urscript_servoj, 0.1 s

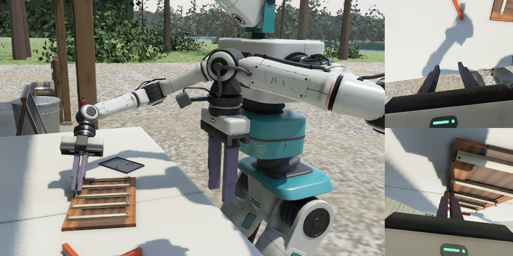R joints 59 34 -67 67 101 -53 -65, 608 -92 796, 22 68 -70, -97 22 -10, 6. L joints 78 78 -68 127 95 -100 49, 340 330 938, 0 0 -100, 0 -100 0, 56. Torso joints 329. Base. Camera 656 948 1257, -36 -90 -26, -93 37 2
servoj([1.0244, 0.5880, -1.1777, 1.1712, 1.7683, -0.9226, -1.1279]) # right
rq_move(243) # right
servoj([1.3694, 1.3610, -1.1905, 2.2175, 1.6519, -1.7422, 0.8559]) # left
rq_move(144) # left
set_torso([0.329])
set_base([0.000, 0.000, 0.0000])

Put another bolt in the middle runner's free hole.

servoj([1.0201, 0.5854, -1.1767, 1.1663, 1.7679, -0.9216, -1.1335]) # right
rq_move(255) # right
